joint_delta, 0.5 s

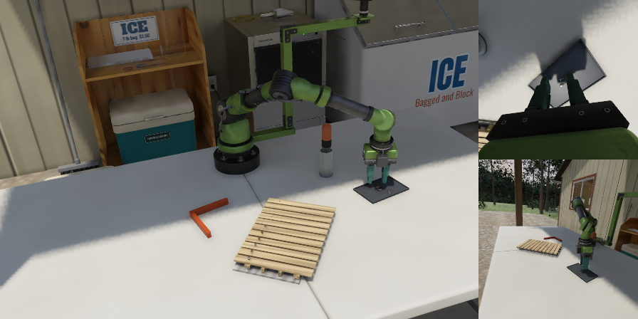R joints -17 57 49 78 -58 77 65, 341 372 799, -12 3 -99, 34 94 -1, 34. Camera 1477 -346 1622, -85 20 -49, 27 96 -8

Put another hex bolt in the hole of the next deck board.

R486513500478498512471500
